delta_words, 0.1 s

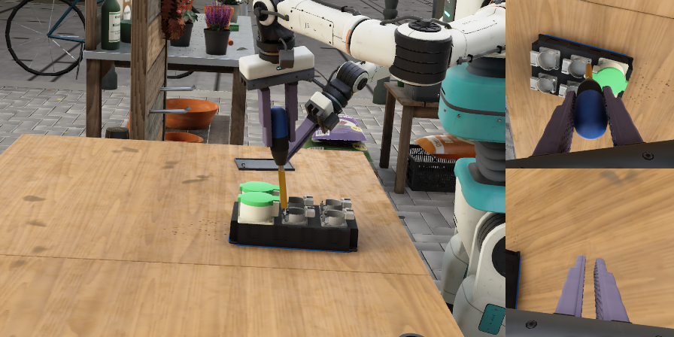R 102 522 1937, -61 73 -31, 21 52 83, 13. L 71 376 1547, 10 96 26, -93 18 -31, 36. Base. Camera 1363, 2 27 96, 100 -6 0

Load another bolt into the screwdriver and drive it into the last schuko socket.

R right 2 down 1 away 25 tipnear 2 cw 5 tipright 7 L down 4 away 1 close 10 B500500500
